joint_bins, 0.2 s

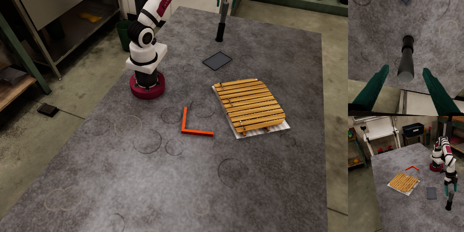R joints -65 47 53 -16 80 -57, 222 530 215, 0 24 -97, -99 -12 -3, 70. Camera 403 -648 745, -23 56 -79, 93 38 0

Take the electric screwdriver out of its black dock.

126 145 115 125 132 129 172
